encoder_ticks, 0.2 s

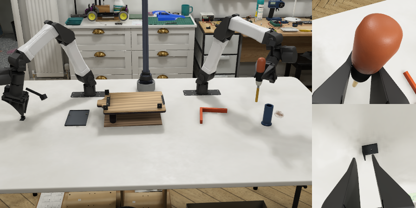R joints -47 22 97 51 101 47, 316 -577 33, -3 -25 -97, 100 -9 0, 24. L joints -46 19 82 67 28 102, 456 462 254, 70 -55 -46, -62 -78 -1, 29. Camera 1876 -40 835, -90 5 -44, 5 100 0
1513,2304,3148,2628,3197,2587,24,1528,2267,2977,2815,2369,3213,29

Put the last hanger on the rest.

1513,2304,3148,2628,3199,2587,19,1459,2276,2971,2817,2371,3213,19
